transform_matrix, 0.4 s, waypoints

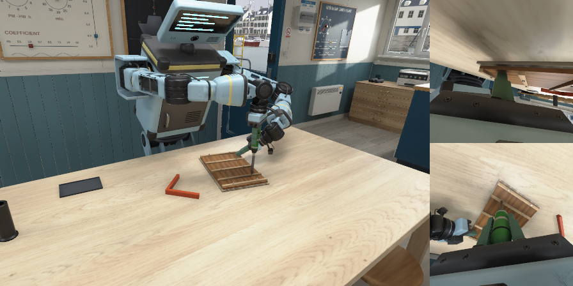R 515 87 939, -1 0 -100, 50 -87 0, 30. L 326 167 790, -55 -55 -63, 71 -70 0, 0. Base. Camera 1241 -632 1321, -76 54 -37, 57 82 3
right matrix: 0.865 0.502 -0.009 0.515 0.502 -0.865 -0.004 0.087 -0.010 -0.001 -1.000 0.939; gripper: 0.030
left matrix: 0.446 0.710 -0.546 0.326 0.447 -0.705 -0.551 0.167 -0.775 0.001 -0.631 0.790; gripper: 0.000
base: 0.000 0.000 0.000

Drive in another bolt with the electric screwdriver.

right matrix: 0.865 0.501 -0.004 0.513 0.501 -0.865 -0.001 0.087 -0.004 -0.001 -1.000 0.940; gripper: 0.000
left matrix: 0.450 0.709 -0.543 0.325 0.455 -0.705 -0.544 0.168 -0.768 -0.002 -0.640 0.784
